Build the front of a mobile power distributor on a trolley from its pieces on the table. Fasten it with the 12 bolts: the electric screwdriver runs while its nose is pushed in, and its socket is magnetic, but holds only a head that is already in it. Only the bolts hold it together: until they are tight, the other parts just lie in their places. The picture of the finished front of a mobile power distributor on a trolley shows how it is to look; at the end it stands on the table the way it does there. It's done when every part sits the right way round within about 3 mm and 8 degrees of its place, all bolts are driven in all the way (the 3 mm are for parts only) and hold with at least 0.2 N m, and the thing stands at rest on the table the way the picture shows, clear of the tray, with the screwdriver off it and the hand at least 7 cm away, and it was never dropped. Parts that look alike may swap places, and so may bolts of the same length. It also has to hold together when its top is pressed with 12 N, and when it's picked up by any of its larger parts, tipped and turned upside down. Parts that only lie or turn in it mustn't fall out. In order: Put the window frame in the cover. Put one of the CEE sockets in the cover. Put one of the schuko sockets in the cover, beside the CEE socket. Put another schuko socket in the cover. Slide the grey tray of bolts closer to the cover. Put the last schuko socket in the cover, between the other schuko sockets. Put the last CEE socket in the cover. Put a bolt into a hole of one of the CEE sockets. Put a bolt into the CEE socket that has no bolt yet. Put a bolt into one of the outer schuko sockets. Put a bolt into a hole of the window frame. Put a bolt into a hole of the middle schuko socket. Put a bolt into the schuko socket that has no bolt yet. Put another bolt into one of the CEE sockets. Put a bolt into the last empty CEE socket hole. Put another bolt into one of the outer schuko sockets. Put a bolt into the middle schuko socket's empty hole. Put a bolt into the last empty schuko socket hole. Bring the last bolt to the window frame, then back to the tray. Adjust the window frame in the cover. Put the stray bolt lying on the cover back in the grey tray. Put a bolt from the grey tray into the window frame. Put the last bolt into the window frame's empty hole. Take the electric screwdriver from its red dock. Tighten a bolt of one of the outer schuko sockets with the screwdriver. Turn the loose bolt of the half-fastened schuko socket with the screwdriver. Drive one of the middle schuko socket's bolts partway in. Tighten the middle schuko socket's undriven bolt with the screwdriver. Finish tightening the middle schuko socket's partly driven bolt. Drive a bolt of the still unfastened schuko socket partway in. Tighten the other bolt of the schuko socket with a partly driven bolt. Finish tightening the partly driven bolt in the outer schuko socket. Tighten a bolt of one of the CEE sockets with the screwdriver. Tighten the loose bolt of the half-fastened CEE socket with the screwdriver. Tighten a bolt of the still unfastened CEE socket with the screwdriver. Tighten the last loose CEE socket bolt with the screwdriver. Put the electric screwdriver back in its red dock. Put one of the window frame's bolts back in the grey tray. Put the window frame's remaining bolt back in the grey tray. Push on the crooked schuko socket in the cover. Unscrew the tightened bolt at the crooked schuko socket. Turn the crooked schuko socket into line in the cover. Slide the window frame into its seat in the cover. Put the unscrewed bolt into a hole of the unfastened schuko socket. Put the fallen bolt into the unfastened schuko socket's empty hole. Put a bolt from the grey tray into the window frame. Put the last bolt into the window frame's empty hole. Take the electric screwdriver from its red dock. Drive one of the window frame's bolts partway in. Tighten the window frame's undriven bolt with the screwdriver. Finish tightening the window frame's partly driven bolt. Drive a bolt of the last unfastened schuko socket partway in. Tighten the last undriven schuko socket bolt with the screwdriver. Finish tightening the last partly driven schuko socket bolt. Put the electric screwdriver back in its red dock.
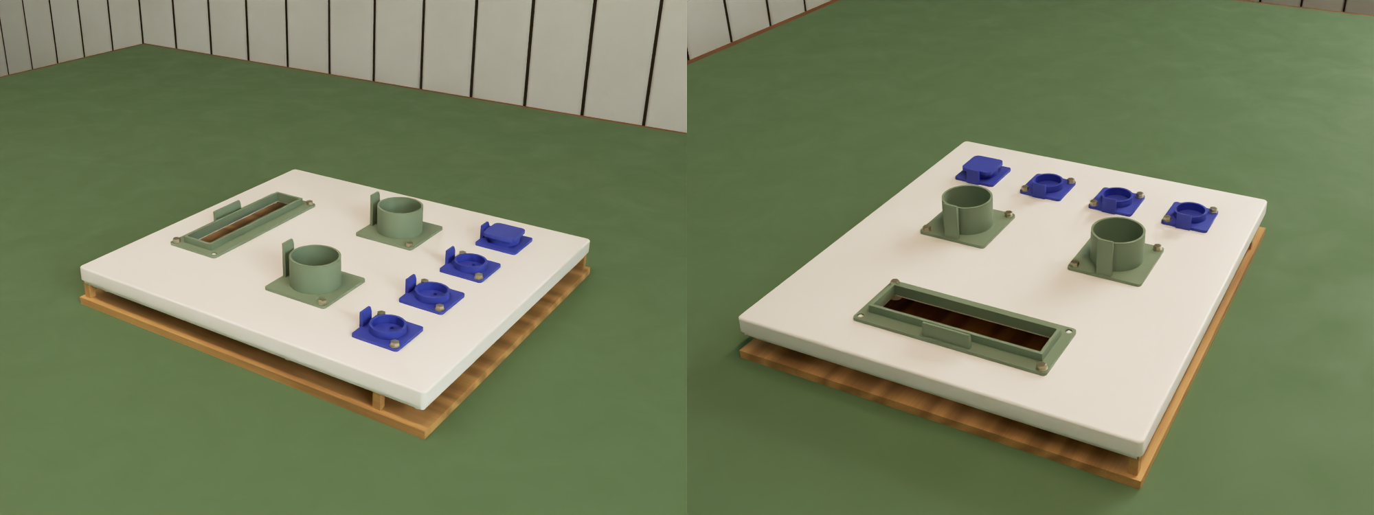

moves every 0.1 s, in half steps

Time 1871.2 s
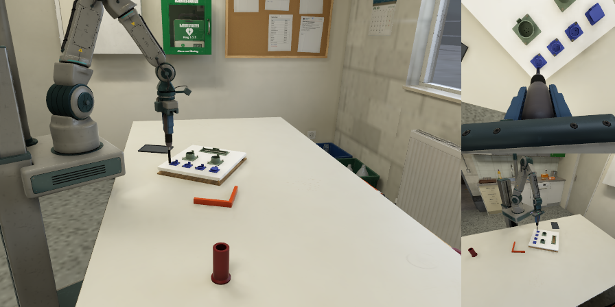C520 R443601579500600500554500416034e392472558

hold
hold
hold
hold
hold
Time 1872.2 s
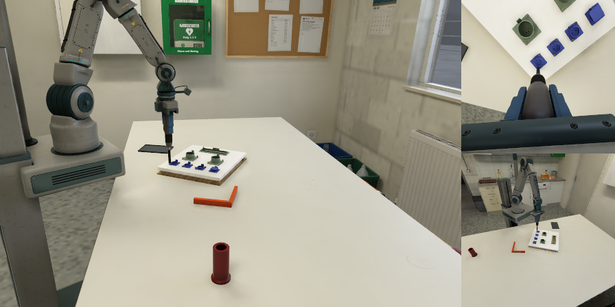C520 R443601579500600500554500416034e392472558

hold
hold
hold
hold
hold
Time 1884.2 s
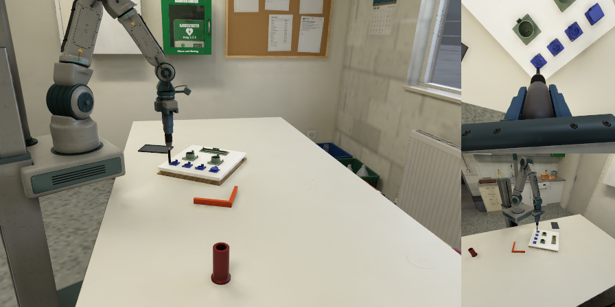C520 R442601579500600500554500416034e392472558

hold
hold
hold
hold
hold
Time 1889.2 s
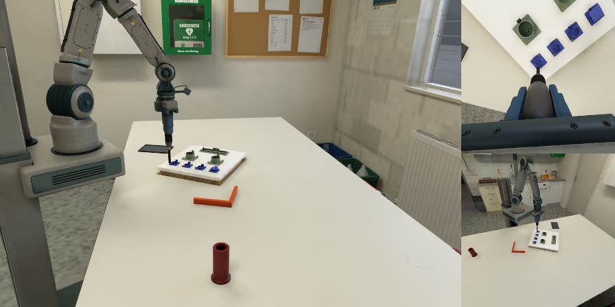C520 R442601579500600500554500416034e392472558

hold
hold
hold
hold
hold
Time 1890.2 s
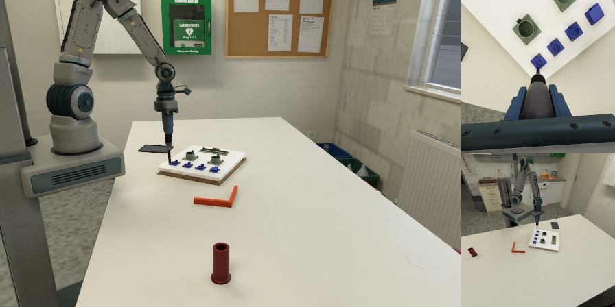C520 R442601579500600500554500416034e392472558

hold
hold
hold
hold
hold
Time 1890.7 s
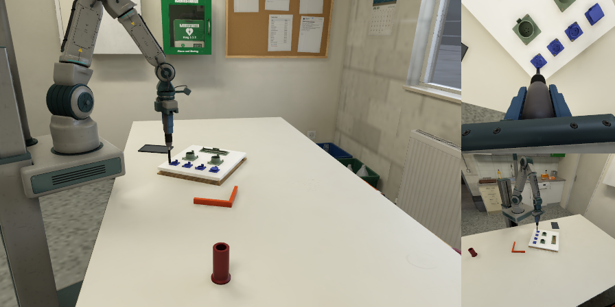C520 R442601579500600500554500416034e392472558

hold
hold
hold
hold
hold
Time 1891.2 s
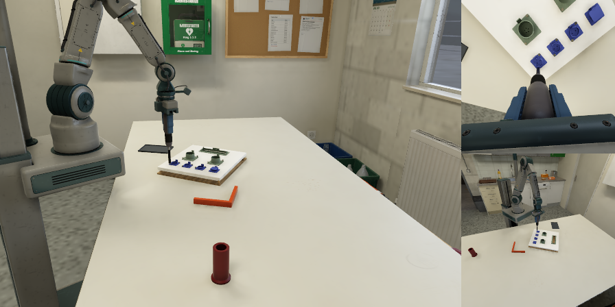C520 R442601579500600500554500416034e392472558

hold
hold
hold
hold
hold
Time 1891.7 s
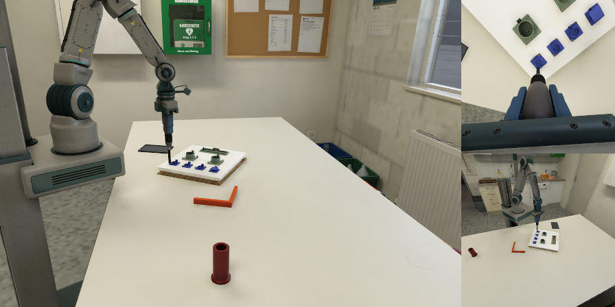C520 R442601579500600500554500416034e392472558

hold
hold
hold
hold
hold
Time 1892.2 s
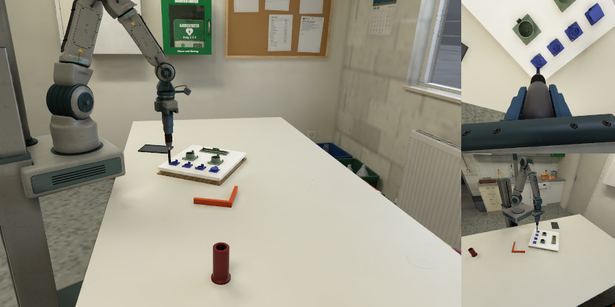C520 R442601579500600500554500416034e392472558

hold
hold
hold
hold
hold
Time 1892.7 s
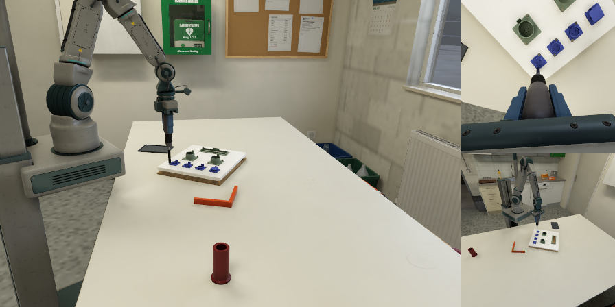C520 R442601579500600500554500416034e392472558

hold
hold
hold
hold
hold
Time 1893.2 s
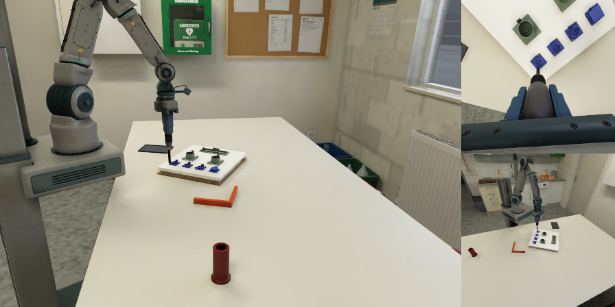C520 R442601579500600500554500416034e392472558

hold
hold
hold
hold
hold
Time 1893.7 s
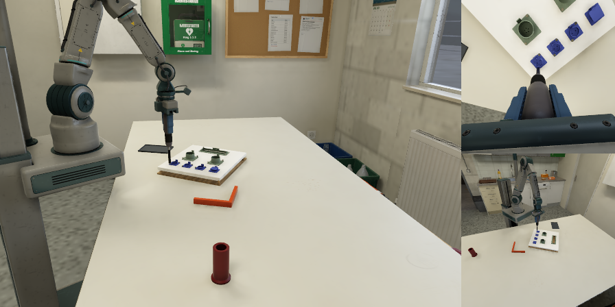C520 R442601579500600500554500416034e392472558

hold
hold
hold
hold
R500504500
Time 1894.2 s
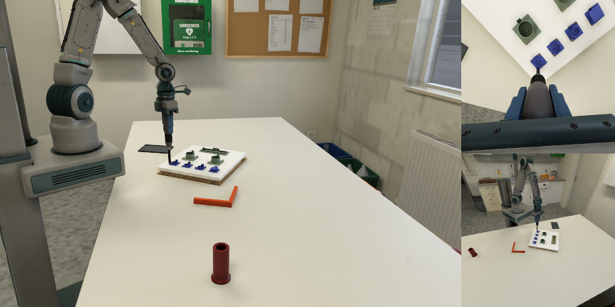C520 R442601579500600500554500416034e392472558

R500506500
hold
R500506500
hold
hold
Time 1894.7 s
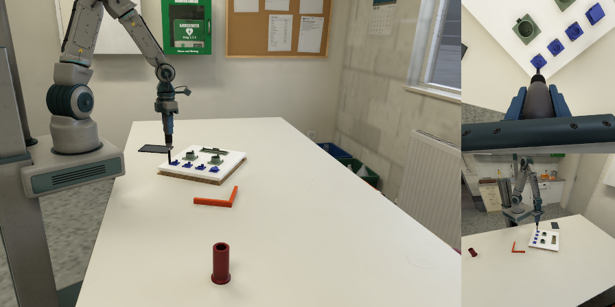C520 R442602579500600500554500416034e392473559

hold
hold
hold
hold
hold
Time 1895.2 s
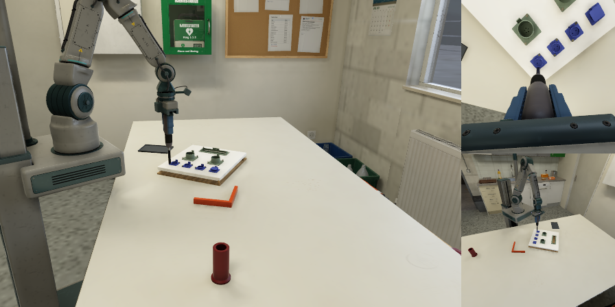C520 R442601579500600500554500416034e392473559

hold
hold
hold
hold
hold
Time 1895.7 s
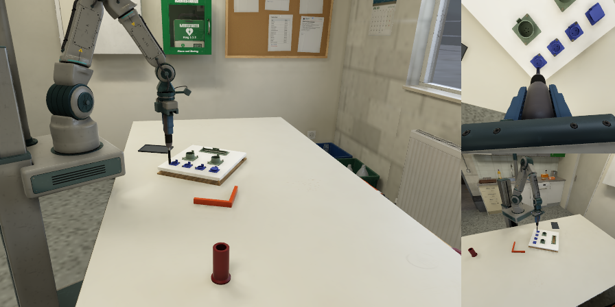C520 R442601579500600500554500416034e392473559

hold
hold
hold
hold
hold
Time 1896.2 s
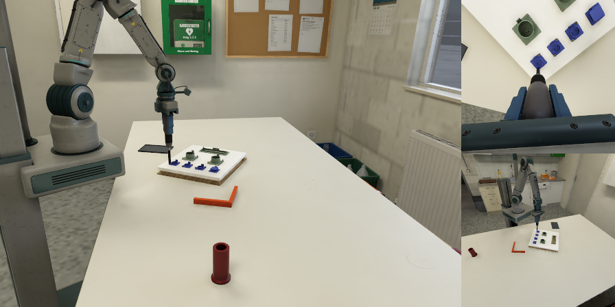C520 R442601579500600500554500416034e392473559

hold
hold
hold
hold
hold
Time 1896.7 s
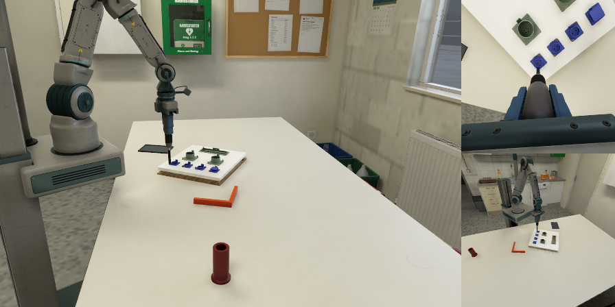C520 R442601579500600500554500416034e392473559

hold
hold
hold
hold
hold
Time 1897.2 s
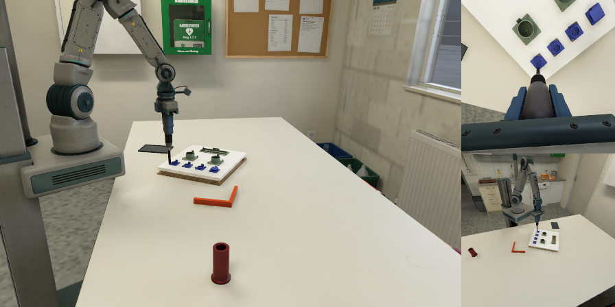C520 R442601579500600500554500416034e392473559

hold
hold
hold
hold
hold
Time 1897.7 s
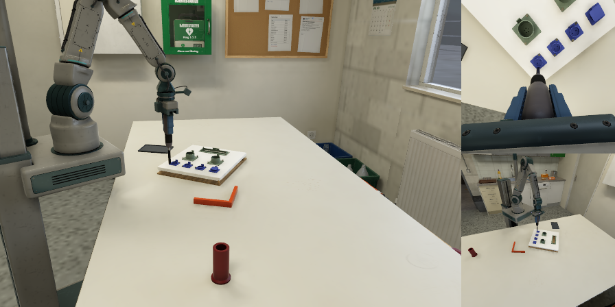C520 R442601579500600500554500416034e392473559

hold
hold
hold
hold
hold
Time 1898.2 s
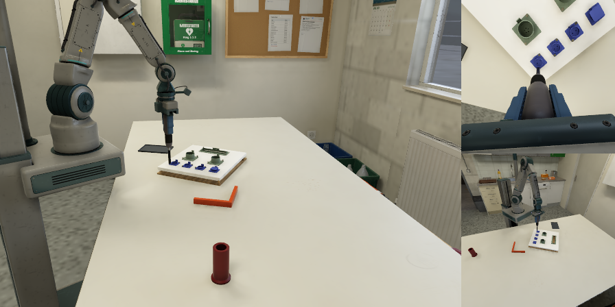C520 R442601579500600500554500416034e392473559

hold
hold
hold
hold
hold
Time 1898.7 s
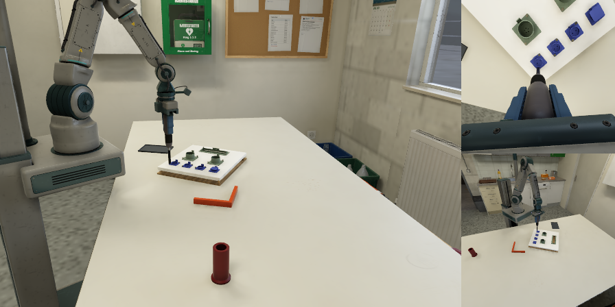C520 R442601579500600500554500416034e392473559

hold
hold
hold
hold
hold
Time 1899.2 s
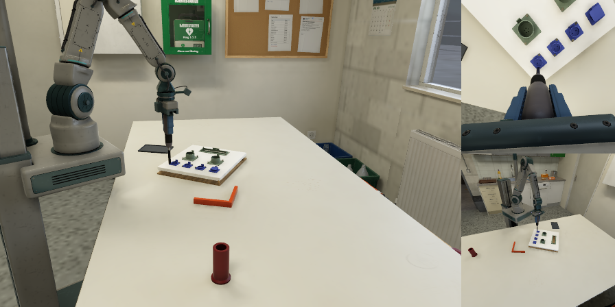C520 R442601579500600500554500416034e392473559

hold
hold
hold
hold
hold
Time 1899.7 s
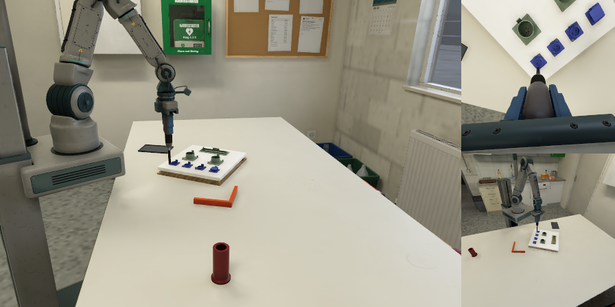C520 R442601579500600500554500416034e392473559

hold
hold
hold
hold
hold
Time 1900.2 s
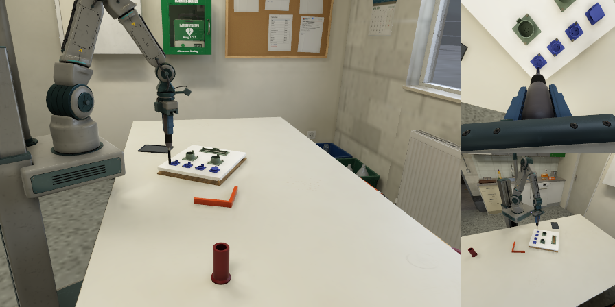C520 R442601579500600500554500416034e392473559

hold
hold
hold
hold
hold
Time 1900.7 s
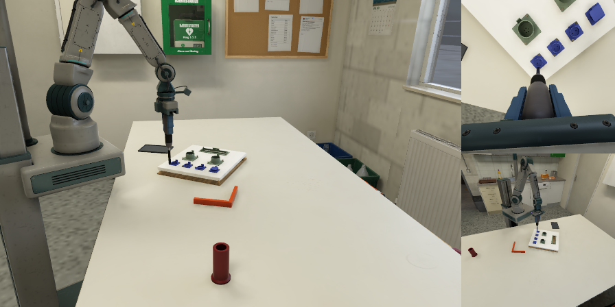C520 R442601579500600500554500416034e392473559

hold
hold
hold
hold
hold
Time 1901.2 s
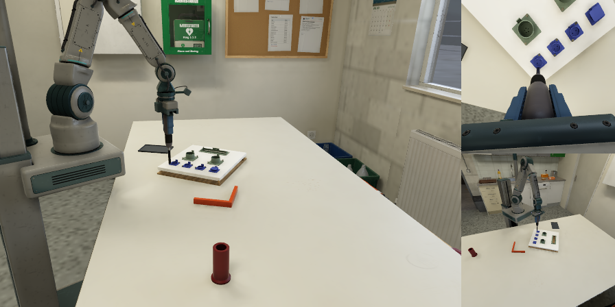C520 R442601579500600500554500416034e392473559

R499506499
hold
R499506499
R500506500
hold
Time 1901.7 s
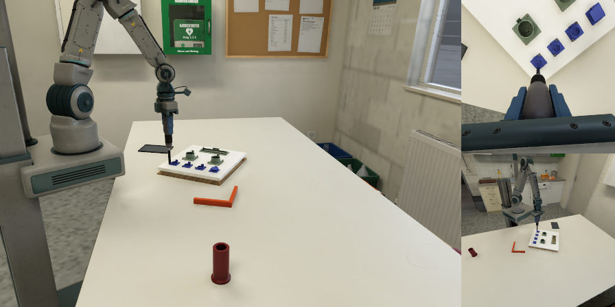C520 R442602579500600500554500416034e392473559

hold
hold
R499506499
hold
R500506500
